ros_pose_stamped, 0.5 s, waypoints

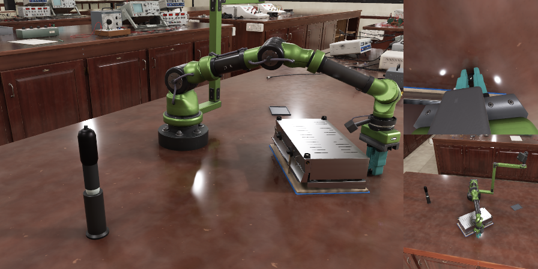R 576 148 15, 1 2 -100, 84 -54 0, 16. Camera 789 -906 479, -58 74 -35, 79 62 0
pose: {position: {x: 0.5764, y: 0.1477, z: 0.0152}, orientation: {x: -0.879, y: -0.478, z: -0.008, w: 0.005}}
gripper: {position: 0.0164}

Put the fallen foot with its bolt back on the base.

pose: {position: {x: 0.5445, y: 0.2143, z: 0.0162}, orientation: {x: -0.704, y: -0.710, z: -0.006, w: 0.006}}
gripper: {position: 0.0135}
